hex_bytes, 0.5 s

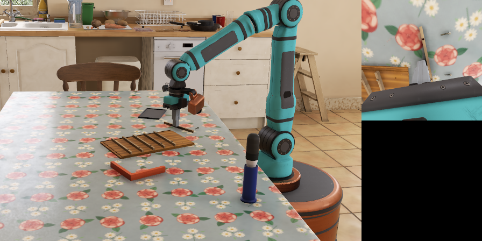R -1 610 1910, 0 100 0, 67 0 74, 0. Base. Camera 1395, 1 30 95, 100 -3 0

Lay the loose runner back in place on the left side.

8038C980D800800800CCC800800800
